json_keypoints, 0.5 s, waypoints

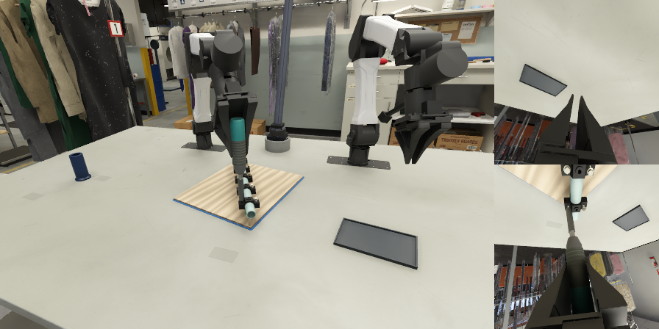R 477 44 173, 56 46 -69, -63 77 0, 31. L 313 402 128, 40 13 -91, -31 95 0, 12. Camera 971 268 381, -84 -35 -41, -37 93 -4
{"right": {"points": [409.3, -11.1, 256.0, 492.6, 24.0, 173.1, 460.4, 63.2, 172.9]}, "left": {"points": [264.9, 386.2, 236.3, 308.0, 417.5, 127.6, 318.0, 387.0, 127.5]}}

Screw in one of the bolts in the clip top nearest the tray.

{"right": {"points": [410.2, -11.4, 258.5, 489.5, 27.9, 175.0, 463.5, 59.3, 175.0]}, "left": {"points": [265.1, 387.8, 235.5, 308.3, 418.4, 126.6, 318.2, 387.4, 126.7]}}
